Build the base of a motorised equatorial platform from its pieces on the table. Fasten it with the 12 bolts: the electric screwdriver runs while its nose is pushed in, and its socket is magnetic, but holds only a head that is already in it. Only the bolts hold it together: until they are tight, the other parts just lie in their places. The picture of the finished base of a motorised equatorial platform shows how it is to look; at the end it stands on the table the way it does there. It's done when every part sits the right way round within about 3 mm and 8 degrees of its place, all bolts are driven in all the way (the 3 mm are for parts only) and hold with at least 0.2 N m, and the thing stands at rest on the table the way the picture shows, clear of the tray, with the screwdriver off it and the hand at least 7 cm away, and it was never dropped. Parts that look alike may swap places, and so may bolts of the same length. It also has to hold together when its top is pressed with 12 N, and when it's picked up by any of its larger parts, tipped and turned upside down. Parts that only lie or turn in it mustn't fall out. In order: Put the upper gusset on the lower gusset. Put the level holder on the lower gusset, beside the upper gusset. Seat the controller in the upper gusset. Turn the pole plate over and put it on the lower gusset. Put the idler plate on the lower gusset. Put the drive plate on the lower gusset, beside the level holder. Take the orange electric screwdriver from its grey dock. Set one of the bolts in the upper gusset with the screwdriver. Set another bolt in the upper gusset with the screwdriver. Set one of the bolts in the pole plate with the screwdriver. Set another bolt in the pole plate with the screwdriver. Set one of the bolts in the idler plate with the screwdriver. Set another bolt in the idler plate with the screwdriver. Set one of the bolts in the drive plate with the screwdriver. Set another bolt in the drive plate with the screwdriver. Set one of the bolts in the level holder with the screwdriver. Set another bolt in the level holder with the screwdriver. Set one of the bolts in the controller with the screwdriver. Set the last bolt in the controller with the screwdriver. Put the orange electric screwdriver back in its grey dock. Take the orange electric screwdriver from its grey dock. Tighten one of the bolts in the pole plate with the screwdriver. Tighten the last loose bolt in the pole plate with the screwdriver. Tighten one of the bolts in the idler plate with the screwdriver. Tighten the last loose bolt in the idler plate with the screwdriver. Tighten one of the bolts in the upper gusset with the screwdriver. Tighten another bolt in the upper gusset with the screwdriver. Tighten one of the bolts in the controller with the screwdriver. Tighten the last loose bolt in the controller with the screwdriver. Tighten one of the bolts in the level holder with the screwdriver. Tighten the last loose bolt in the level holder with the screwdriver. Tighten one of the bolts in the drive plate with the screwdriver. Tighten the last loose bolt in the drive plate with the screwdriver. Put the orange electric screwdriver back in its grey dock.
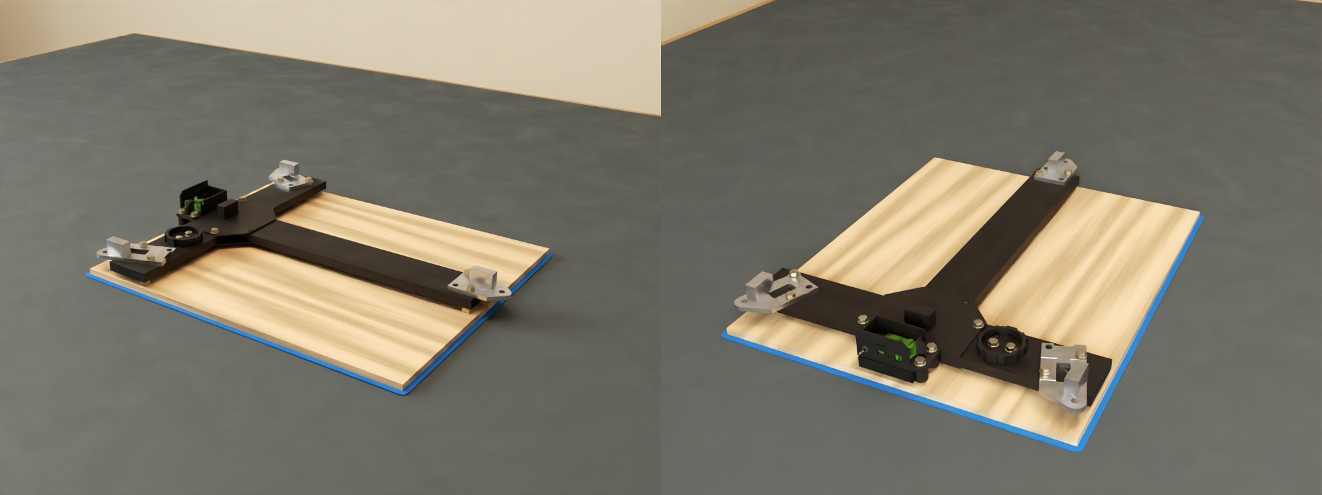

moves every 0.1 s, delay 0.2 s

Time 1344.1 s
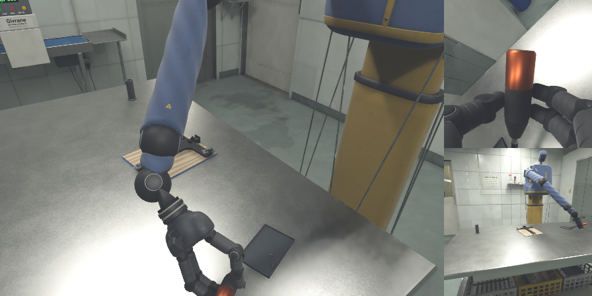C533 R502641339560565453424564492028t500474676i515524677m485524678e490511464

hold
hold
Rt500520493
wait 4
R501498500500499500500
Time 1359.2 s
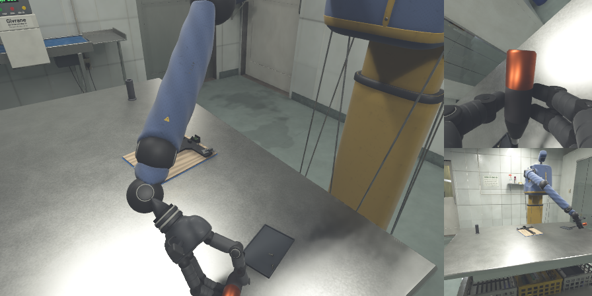C533 R505642340570558458431570482028t500474676i515525678m485525678e496520461

R500505501
R500503501m500484495
R502501502
R503499504
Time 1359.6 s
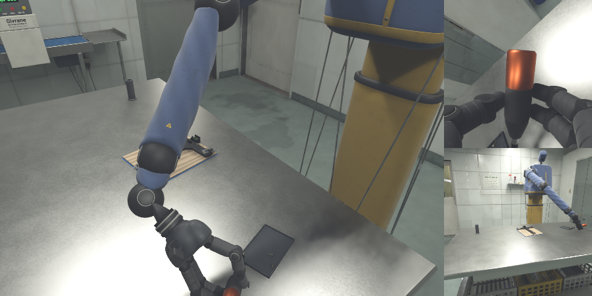C533 R505646340570558459431571482028t500474676i515525678m485525678e499524460

R502498504
R501498504
R503498503
R503497502
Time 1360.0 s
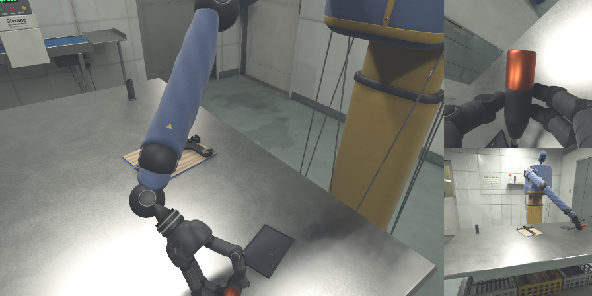C533 R505647341570558458431570482028t500474676i515525678m485525678e498523462

R503497503
R503498503
R503498503
R503498504
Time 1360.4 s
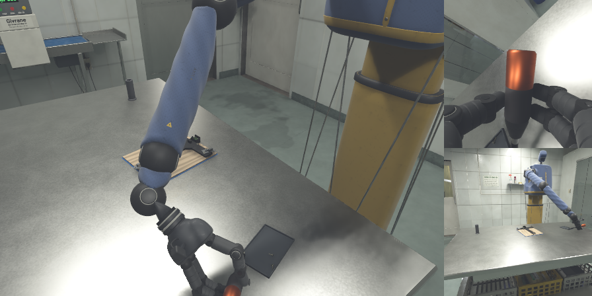C533 R506647343570558458431570482028t500474676i515525678m485525678e497522463

R503498504
R504498505
R506498506
R506498507
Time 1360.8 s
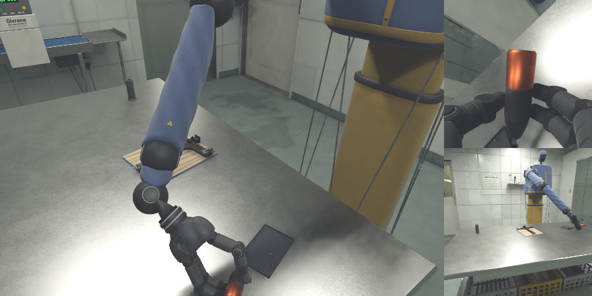C533 R507647344570558458431570482028t500474676i515525678m485525678e495521463

R508498509
R508498510
R508498509
R508498509
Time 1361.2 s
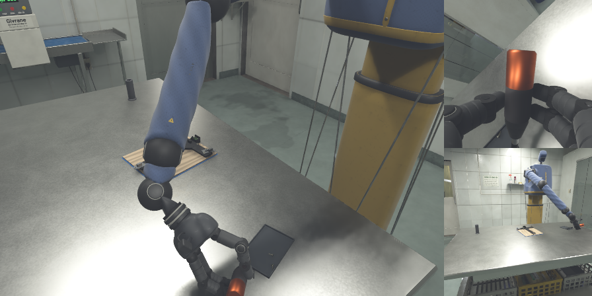C533 R509647348570558458431570482028t500474676i515525678m485525678e491518467

R509497509
R509498510
R509498510
R508499510
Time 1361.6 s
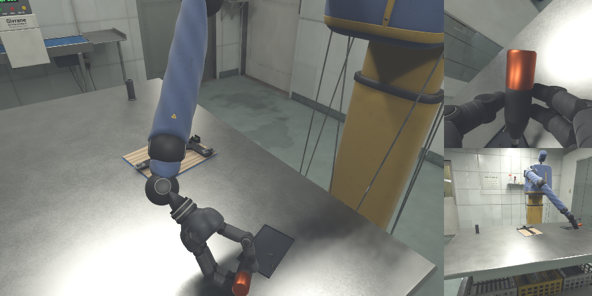C533 R512647351570558458431570482028t500474676i515525678m485525678e489516469

R508498510
R508498510
R509498510
R509498511
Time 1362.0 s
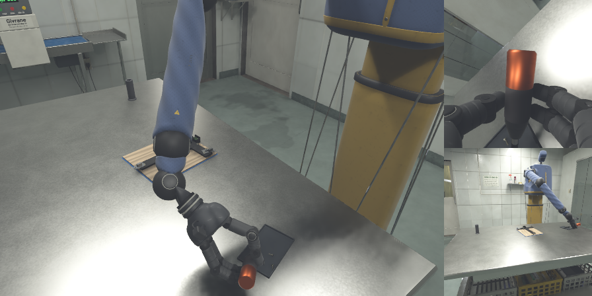C533 R516647356570558458431570482028t500474676i515525678m485525678e485513472

R508498510
R508498510
R508499509
R507499508
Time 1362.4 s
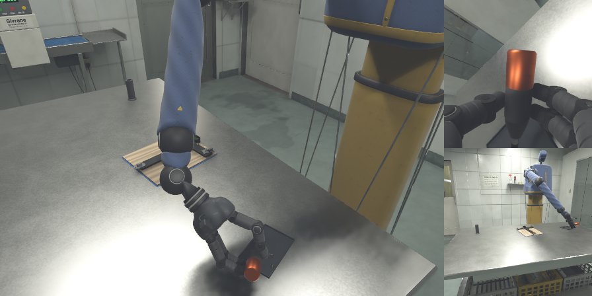C533 R519647360570558458431570482028t500474676i515525678m485525678e483511474

R506498507
R505498505
R504499504
R503499503
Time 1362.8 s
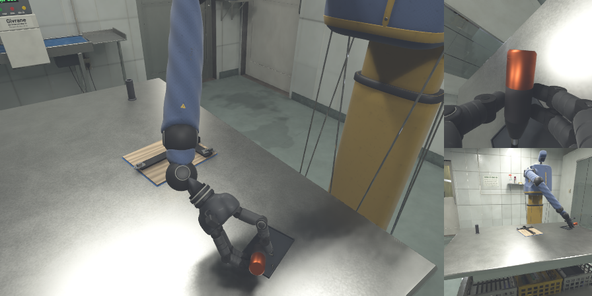C533 R522647364570558458431570482028t500474676i515525678m485525678e481509477

Ri500484494
hold
R502499500
hold
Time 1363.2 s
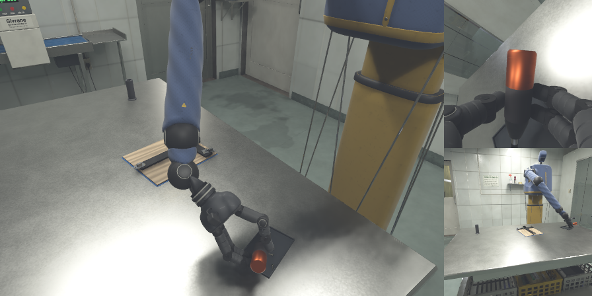C533 R522647365570558458431570482028t500474676i515525678m485525678e481509477

hold
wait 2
R501498501
R502498502
hold
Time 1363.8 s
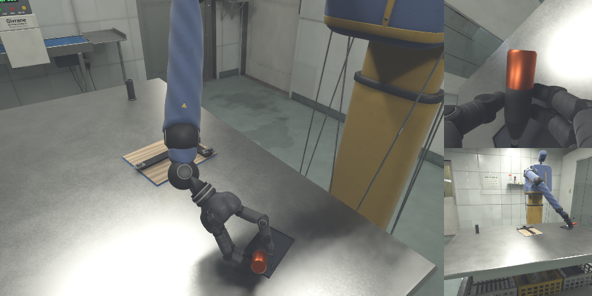C533 R522647365570558459431571482028t500474676i515525678m485525678e481509477

R502498501
R502498501
R502498502
R502498502
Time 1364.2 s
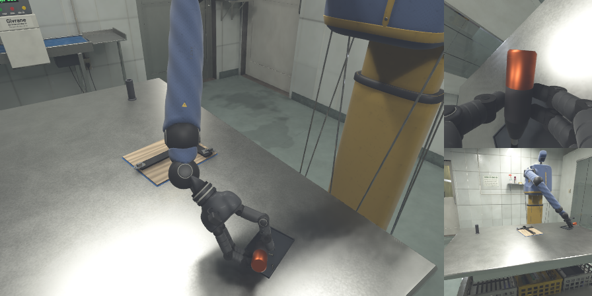C533 R523647365570558459431571482028t500474676i515525678m485525678e480509477

R502498502
R501498500
hold
hold
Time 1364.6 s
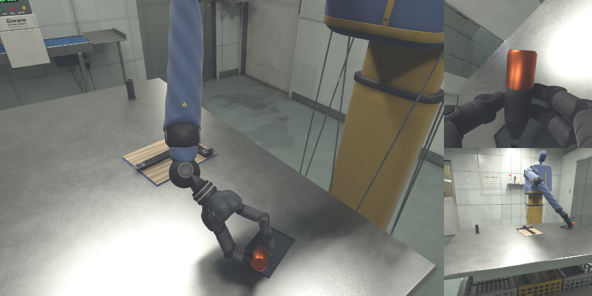C533 R523647366570558458431570482028t500474676i515525678m485525678e480509478

hold
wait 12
R501497499
R501495498
R501493495
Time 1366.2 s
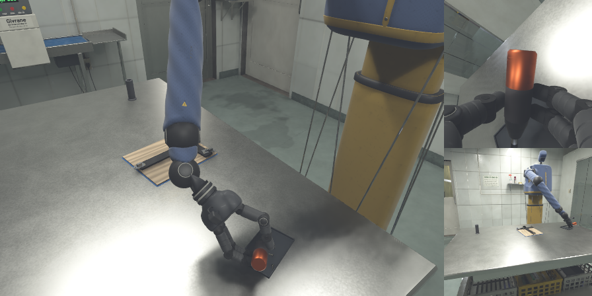C533 R523647366570558459431571482028t500474676i515525678m485525678e480509478

R501492493
R501493492
R501496493
R502497496
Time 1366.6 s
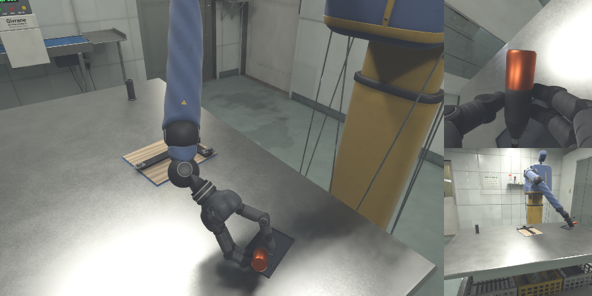C533 R523645364570558458431570482028t500474676i515525677m485525678e480508477

R501498499
hold
hold
hold
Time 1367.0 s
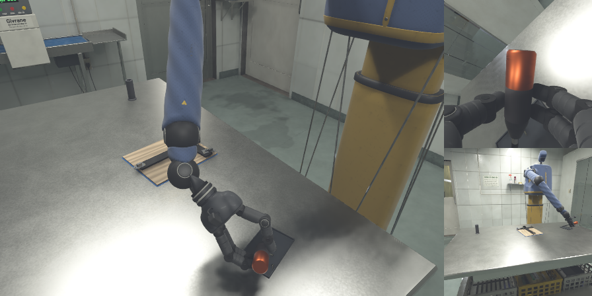C533 R523644362570558459431570482028t500474676i515525677m485525678e481508476

hold
hold
hold
Rm500483494
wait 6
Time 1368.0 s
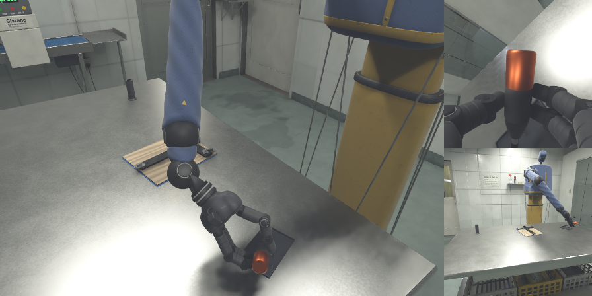C533 R523644362570558458431570482028t500474676i515525677m485525678e481508476

hold
hold
hold
hold
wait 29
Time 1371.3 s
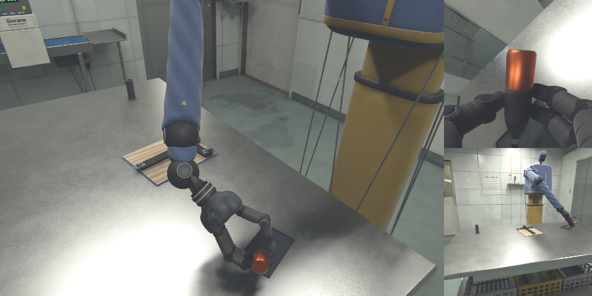C533 R523644362570558458431570482028t500474676i515525677m485525678e481508476

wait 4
R501496500
R502493500
R502487500
R502482500i500485495
R500477502502502499500
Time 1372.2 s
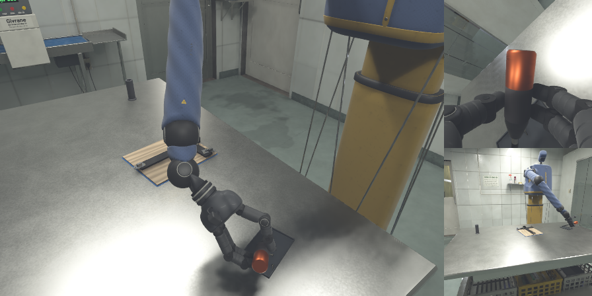C533 R523643362570558458431570482028t500474676i515525677m485525678e480507476

R498474505504506498500
R494477511507512496500e483491527
R489481518512517493500e480500541
R486487527516523490500
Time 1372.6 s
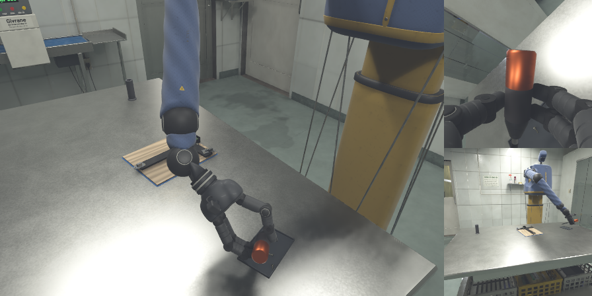C533 R522635363569558457432572487028t500474676i515525677m485525678e476499479

R484491533518527487500
R484494538520530484500
R484494539520531483500
R485493539519530482500
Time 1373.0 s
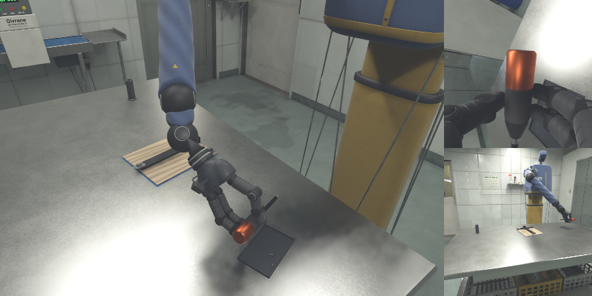C533 R515629376560559447449580532028t500474676i515525677m485525678e465500508

R486494540518530480500
R486494539516530480500e497512561
R487494539515530479500
R487494539514530477500
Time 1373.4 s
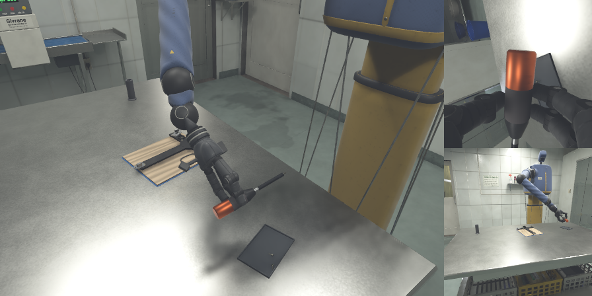C533 R507627393550560438496573568028t500474676i515525677m485525678e461504536

R488495539513529476500
R488494538512529476500e508510557
R488494538511529475500
R488494538510529474500
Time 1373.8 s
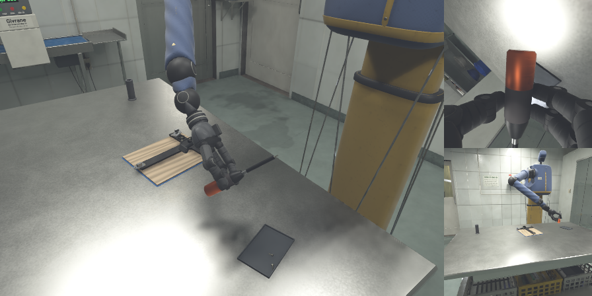C533 R502625408542559431545553572028t500474676i515525677m485524678e463508557

R488495540509529473500e516506555
R489495540507528472500
R490494539506528471500
R489494538505527471500
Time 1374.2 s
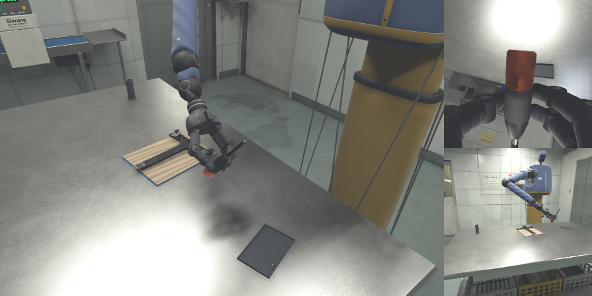C533 R496624426531556424587516547028t500474676i515524677m485524678e469511582

R487494537503527471500e520500544
R487494538502526469500
R487493537501525468500
R487493537501524468500
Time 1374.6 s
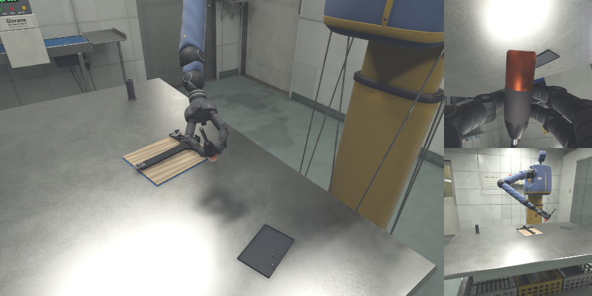C533 R489621445520550416594466502028t500474676i515524677m485524678e480511608

R487492536500524468500
R488493536498523467500
R489494536497522466500e518494527
R488494536496521466500m500484495
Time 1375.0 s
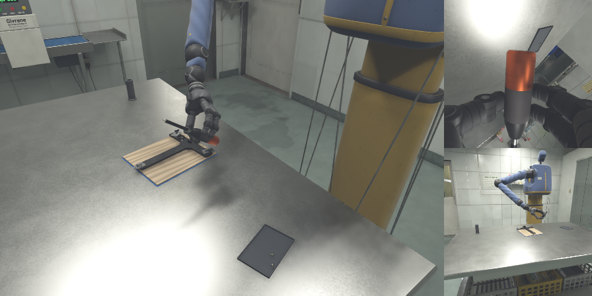C533 R483619459512544411567430475028t500474676i515524677m485524678e487510620

R488493536495520466500
R487493537494519465500
R485492537492518465500
R485493537491517464500
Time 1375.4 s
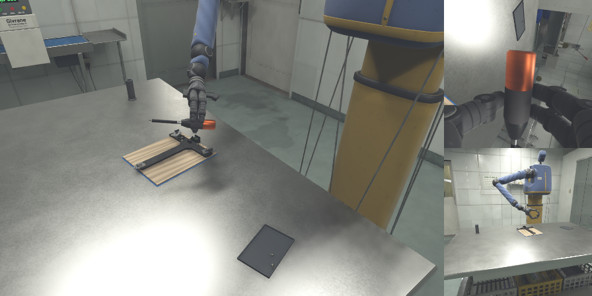C533 R476616477502534406505406466028t500473676i515524677m485524678e497506634

R485494537491516463500e511496513
R486493536490515464500
R486493536489514464500
R488493536488512463500
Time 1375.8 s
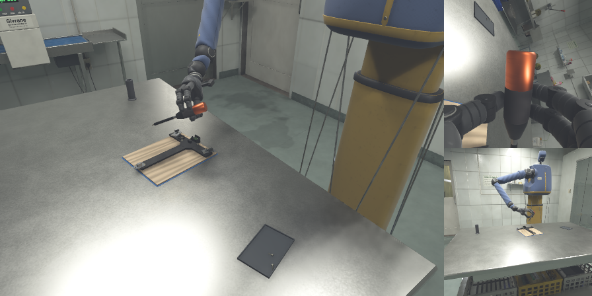C533 R470613492495524403453414481028t500473676i515524677m485524678e501504640

R487494537488511464500
R487496535488509466500
R487499533488508468500
R490504527489507473500
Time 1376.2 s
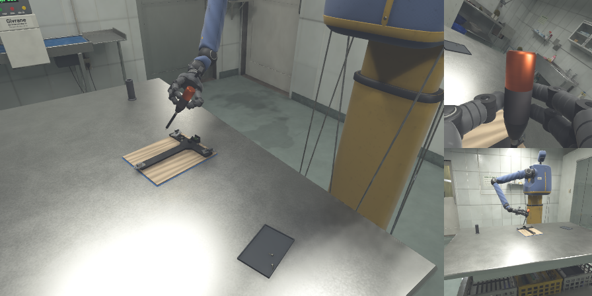C533 R462610510486512402410457508028t500474676i515524677m485524678e507503646

R492508520491505479500
R495511512494503486500e501520493
R498512506497502493500
R501510501
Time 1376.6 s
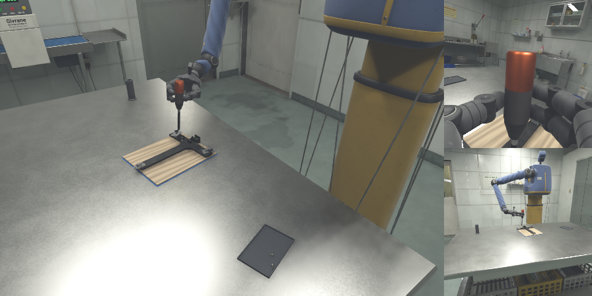C533 R458612521482505402402493518028t500474676i515524677m485524678e509507646

R502507500
R501503499
R501500499500501500500
hold
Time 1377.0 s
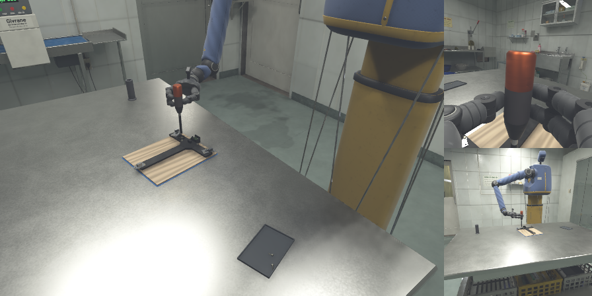C533 R457618522481503402402500519028t500474676i515524677m485524678e509513644

hold
hold
hold
hold
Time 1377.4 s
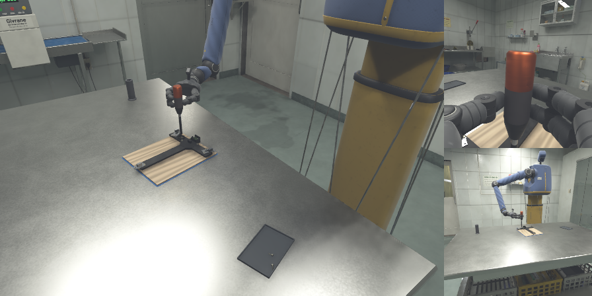C533 R457618522480503402402500520028t500474676i515524677m485524678e509513644

hold
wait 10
R501498500i500486496
R500499501
R498500502
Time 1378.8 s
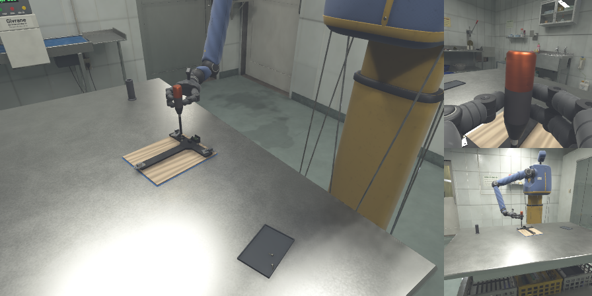C533 R457618522480503402402500520028t500474676i515524677m485524678e509513644

R498500502
R500500501
R501500500
R501500499
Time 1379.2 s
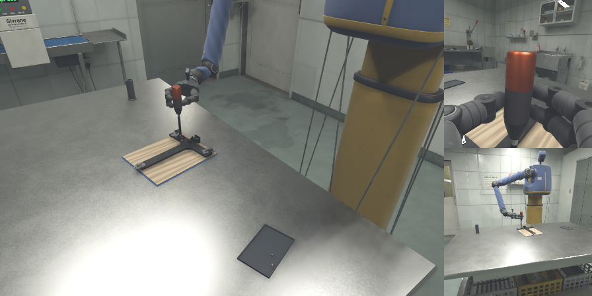C533 R456619523480503402402500520028t500474676i515524677m485524678e509513643

R501500499
R501500500
R501500501
R501501501
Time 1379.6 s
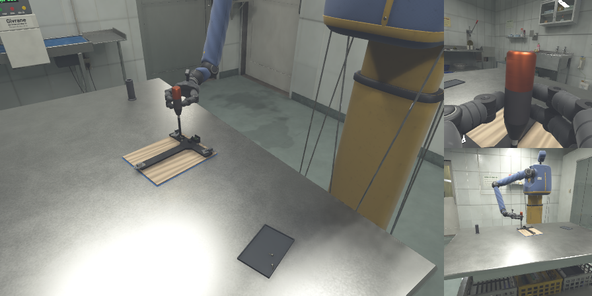C533 R456620523480503402402500520028t500474676i515524677m485524678e509514643

R501498500
R502496499
hold
R501497500
